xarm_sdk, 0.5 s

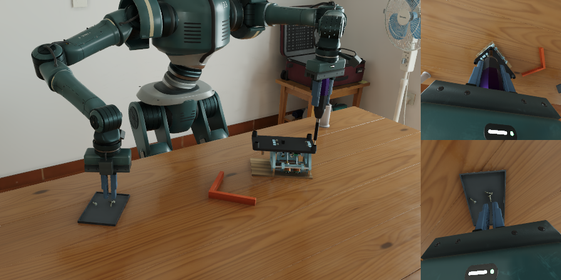R 407 -483 45, 0 0 -100, 52 85 0, 8. L 548 109 247, 0 0 -100, 1 -100 0, 32. Base. Camera 1435 -905 688, -74 53 -40, 57 82 4
right.set_servo_cartesian([407.0, -483.4, 45.2, 179.9, -0.4, 148.6])
right.set_gripper_position(65)
left.set_servo_cartesian([547.5, 108.8, 247.2, 179.9, -0.1, 0.4])
left.set_gripper_position(249)
base.move(0.0, 0.0, 0.0)

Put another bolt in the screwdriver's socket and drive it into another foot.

right.set_servo_cartesian([406.9, -483.5, 45.2, 179.9, -0.4, 148.6])
right.set_gripper_position(71)
left.set_servo_cartesian([547.9, 109.6, 238.1, 179.9, -0.1, 0.4])
left.set_gripper_position(1)
base.move(-0.1, 0.2, 0.0)
